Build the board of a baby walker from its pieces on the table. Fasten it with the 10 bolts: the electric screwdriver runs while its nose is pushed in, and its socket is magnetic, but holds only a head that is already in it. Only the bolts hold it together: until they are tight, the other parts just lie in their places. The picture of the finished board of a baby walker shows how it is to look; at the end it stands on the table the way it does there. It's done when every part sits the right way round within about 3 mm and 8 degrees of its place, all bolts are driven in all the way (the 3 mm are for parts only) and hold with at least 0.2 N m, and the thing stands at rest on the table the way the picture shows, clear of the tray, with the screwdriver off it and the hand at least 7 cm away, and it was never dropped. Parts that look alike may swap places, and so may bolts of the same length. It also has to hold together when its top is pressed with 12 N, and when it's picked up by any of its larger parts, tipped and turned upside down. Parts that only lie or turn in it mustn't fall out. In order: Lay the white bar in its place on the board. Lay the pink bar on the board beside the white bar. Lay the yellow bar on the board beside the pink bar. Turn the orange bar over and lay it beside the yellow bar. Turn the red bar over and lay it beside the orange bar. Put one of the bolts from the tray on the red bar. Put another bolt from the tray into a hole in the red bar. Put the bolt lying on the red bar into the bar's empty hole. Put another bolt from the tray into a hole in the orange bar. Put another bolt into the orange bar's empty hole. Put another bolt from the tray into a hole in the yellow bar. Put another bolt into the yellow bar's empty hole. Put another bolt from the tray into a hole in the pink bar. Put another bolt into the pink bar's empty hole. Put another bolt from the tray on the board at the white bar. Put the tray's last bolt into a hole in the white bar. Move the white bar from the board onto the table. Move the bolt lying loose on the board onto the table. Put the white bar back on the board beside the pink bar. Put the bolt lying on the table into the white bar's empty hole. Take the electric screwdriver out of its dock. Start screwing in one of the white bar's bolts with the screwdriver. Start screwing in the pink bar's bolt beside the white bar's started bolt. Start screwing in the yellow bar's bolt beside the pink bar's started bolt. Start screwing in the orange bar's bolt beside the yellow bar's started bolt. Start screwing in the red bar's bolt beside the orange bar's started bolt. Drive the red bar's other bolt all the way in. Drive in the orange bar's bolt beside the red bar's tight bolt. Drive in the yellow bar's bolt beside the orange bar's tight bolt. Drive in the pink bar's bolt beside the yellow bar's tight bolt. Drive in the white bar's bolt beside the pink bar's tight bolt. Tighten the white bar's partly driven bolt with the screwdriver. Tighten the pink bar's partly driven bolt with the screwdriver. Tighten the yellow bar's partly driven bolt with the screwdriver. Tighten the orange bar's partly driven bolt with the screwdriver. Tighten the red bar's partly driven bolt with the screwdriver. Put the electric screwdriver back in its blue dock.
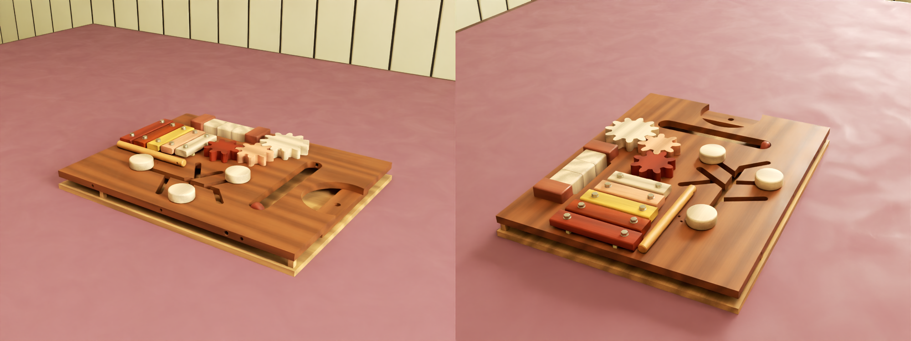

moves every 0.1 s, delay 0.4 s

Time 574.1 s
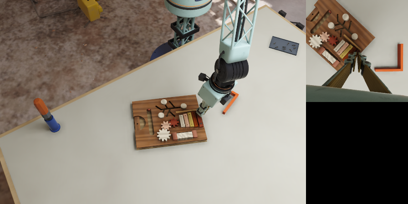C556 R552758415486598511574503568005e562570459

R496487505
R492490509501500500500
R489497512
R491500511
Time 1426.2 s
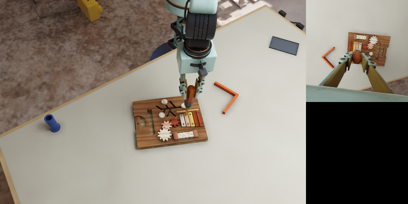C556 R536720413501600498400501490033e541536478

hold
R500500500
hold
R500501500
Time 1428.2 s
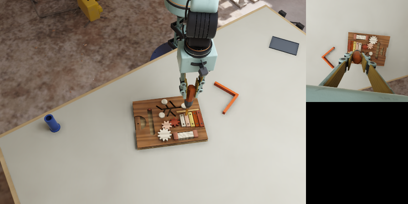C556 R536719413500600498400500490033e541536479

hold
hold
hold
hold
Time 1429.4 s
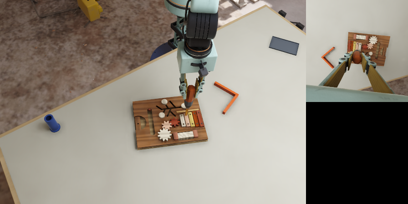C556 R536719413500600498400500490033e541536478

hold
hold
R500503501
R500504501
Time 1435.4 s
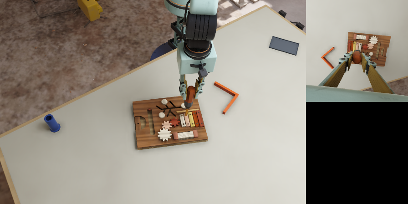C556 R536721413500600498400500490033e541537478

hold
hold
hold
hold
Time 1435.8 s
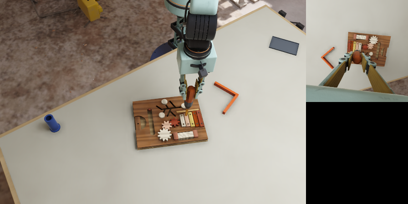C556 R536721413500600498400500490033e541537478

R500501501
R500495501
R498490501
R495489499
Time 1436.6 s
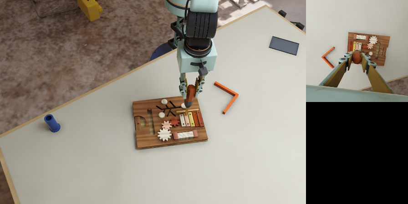C556 R535719413500600498400500490033e541536479

R496501499
hold
hold
hold
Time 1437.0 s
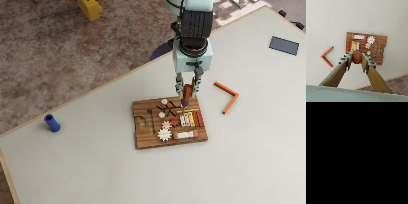C556 R532717412500600499400500490033e539535479

hold
hold
hold
hold
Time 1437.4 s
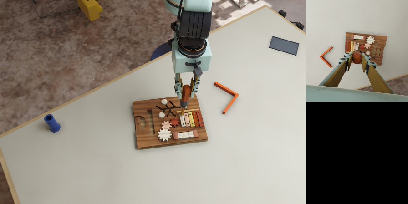C556 R531717412500600499400500490033e538536479

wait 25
R500498500
R500497501499500500500
R499496503498500500500
R499497504498500500500
R499498503498500500500
R500499502
hold
hold
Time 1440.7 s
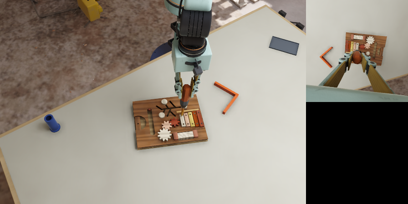C556 R531717412500600497400500490033e538535480

hold
hold
hold
R500499500
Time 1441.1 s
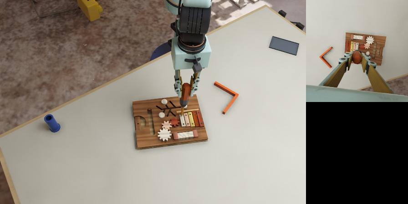C556 R531717413500600495400499490033e538533481

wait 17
R501499500
R501500499
R501500499
hold
R500499500
R500500500
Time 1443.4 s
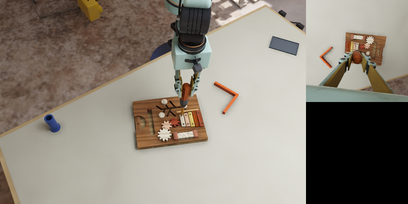C556 R531717413500600496400500490033e538534481

hold
hold
R500499500500497500500
R500500500500490500500
R500500500500484499500
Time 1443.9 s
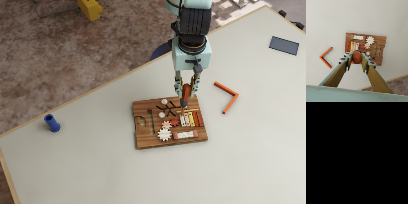C556 R531717413500600495400499490033e538534480

R500499500500481499500
R500499500500481500500
R500499500500481500500
R500499500500484500500
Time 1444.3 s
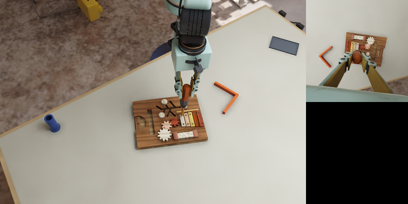C556 R531718413500600496401499487033e538534480

R500499500500491500500
R500498500500500500500
R500499500499510500500
R500499500499516500500
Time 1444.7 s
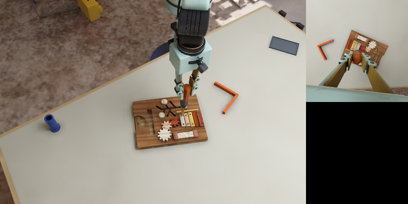C556 R531718413501600496408500461033e538535480

R500500500500519500500
R500500500500519500500
R500500500500519500500
R500500501500516500500
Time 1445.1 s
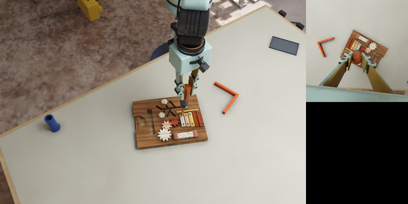C556 R531718413502600496410500456033e537535480

R500500500500509500500
R500500500500503500500
hold
hold
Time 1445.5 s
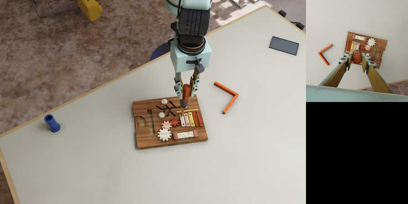C556 R531718413501600495402500482033e538534480

hold
hold
hold
hold
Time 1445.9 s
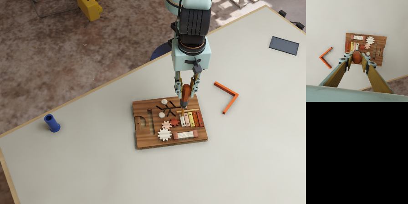C556 R531718413500600495400500490033e538534480

hold
hold
hold
hold
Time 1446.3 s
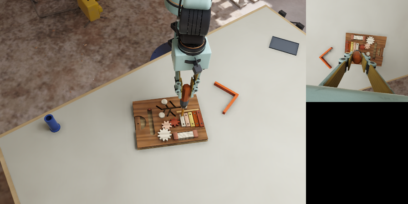C556 R531718413500600495400500490033e538534480

hold
hold
hold
hold
hold
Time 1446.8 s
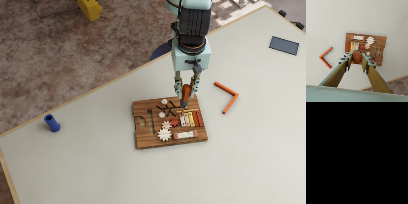C556 R531718413500600495400500490033e538534480

hold
hold
hold
hold
R500499500
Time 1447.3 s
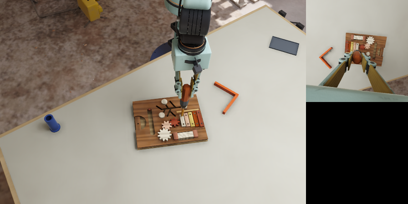C556 R531718413500600495400500490033e538534480

hold
hold
hold
hold
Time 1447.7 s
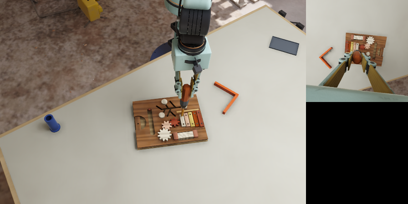C556 R531718413500600495400500490033e538534480

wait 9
R501499501500499500500
R501499501500497500500
R501500502500494500500
R500500501500493500500
R499499501500493500500
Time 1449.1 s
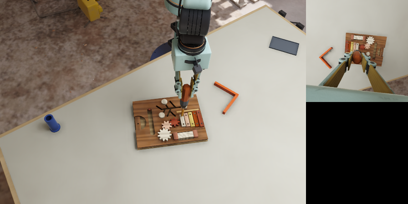C556 R531718413500600495400500490033e538534480

R498499500501493500500
R498500499501493500500
R499500499500493500500
R501500500500493500500
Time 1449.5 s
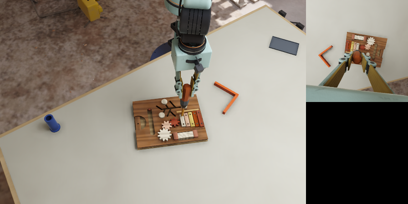C556 R531718413500600495401499483033e538534480

R502500500500492500500
R502500499500492500500
R501499500500493500500
R500499501500493499500
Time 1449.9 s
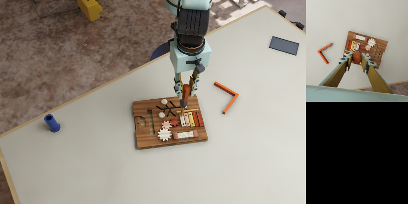C556 R531718413501600496403500474033e537535480

R499499502500493499500
R498499502500493499500
R499499500500493500500
R500499499500493500500
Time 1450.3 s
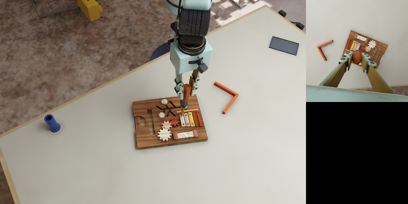C556 R531718413501600496407499463033e538535480

R501499498500493500500
R501499498500493500500
R501499498500493500500
R500499500
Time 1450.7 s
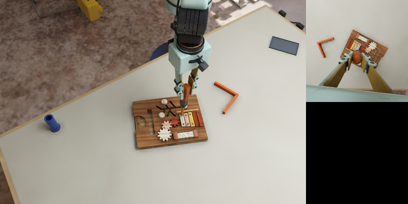C556 R531718414502600495412499453033e537534480

R500500501499505500500
R500500501499513499500
R500500500500517500500
R500500500500518500500
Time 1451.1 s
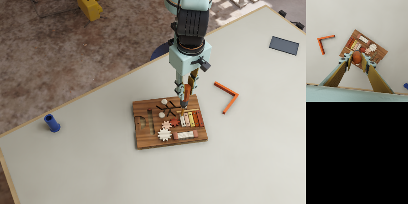C556 R531718413502600497417499445033e537535480

R500500500500518500500
R500500501500518500500
R500500500500518500500
R501500500500516500500
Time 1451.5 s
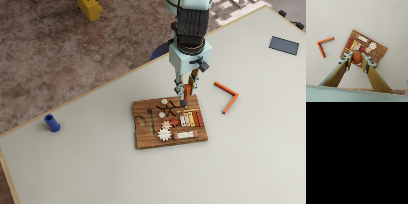C556 R531718413501600496410499457033e538535480

R500500500500510500500
R500499500
hold
hold
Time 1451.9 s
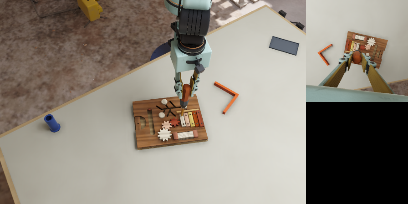C556 R531718413500600495402499482033e538534480

hold
hold
hold
hold
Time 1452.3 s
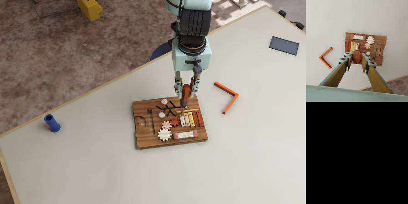C556 R531718413500600495400499491033e538535480

hold
hold
hold
hold
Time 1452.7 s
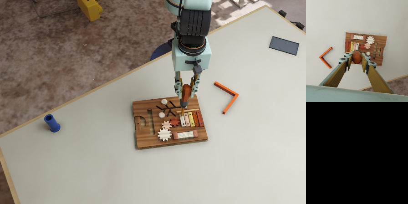C556 R531718413500600495400499490033e538535480

hold
hold
R500499501
R500501501
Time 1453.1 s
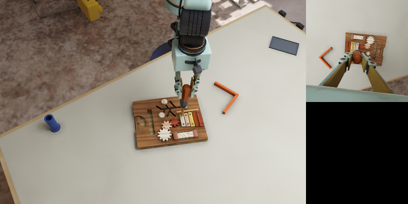C556 R531718413500600495400500490033e538535480

R500503501
R500505500
R500504500
hold
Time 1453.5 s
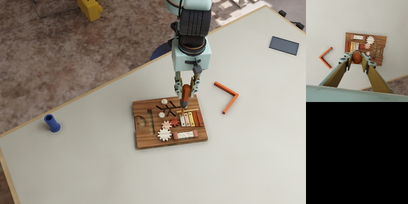C556 R531719413500600495400499490033e538535480

hold
hold
R500503501
hold
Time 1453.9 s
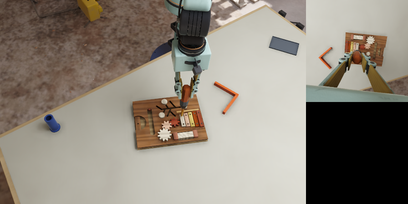C556 R531719413500600495400500491033e538535479

R500504501
hold
R500503500
hold
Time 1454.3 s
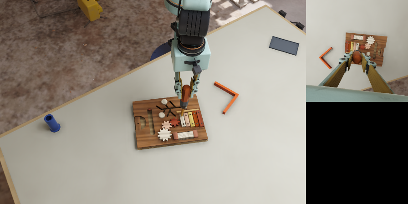C556 R531719413500600495400500490033e538535480

R501504501
hold
hold
hold
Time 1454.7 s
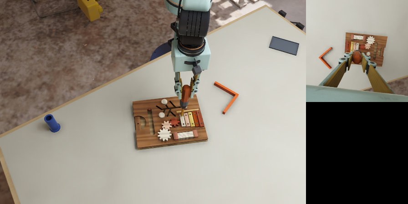C556 R531719413500600495400500490032e538535479

R499504500
R499504500
hold
R500503501
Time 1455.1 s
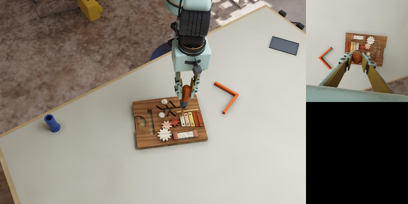C556 R531720413500600495400500490033e538535479

hold
hold
R500504500
R500504501
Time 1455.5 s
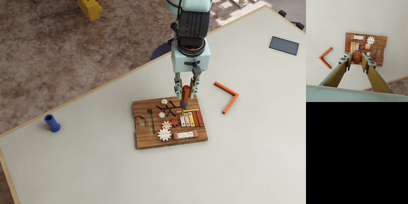C556 R531720413500600495400500490033e538536479

hold
hold
hold
hold
